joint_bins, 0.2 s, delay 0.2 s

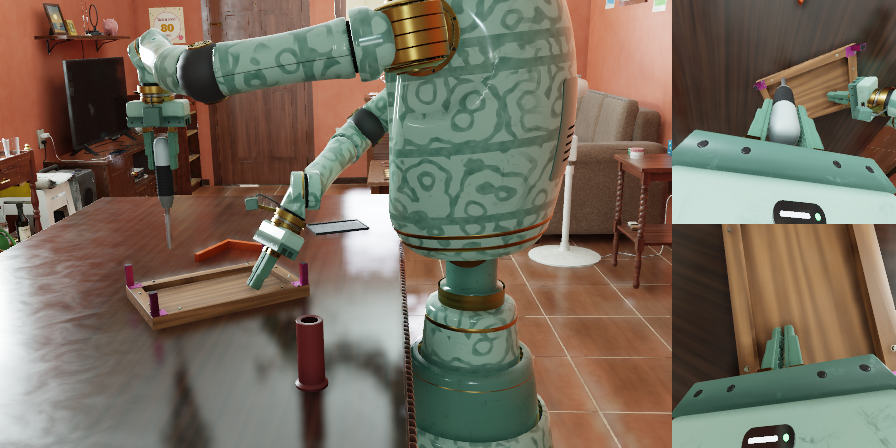R joints 57 8 -101 86 39 -54 -117, 409 110 26, 35 46 -81, 79 -61 -1, 4. L joints 85 19 -74 65 115 -118 11, 585 132 262, 1 -2 -100, -95 -30 -1, 32. Torso joints 369. Base. Camera -227 1250 483, 36 -90 -26, -93 -37 -3

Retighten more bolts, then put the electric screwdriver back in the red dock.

128 128 128 128 128 128 128 16 129 124 121 150 131 130 154 52 128 128 128 128
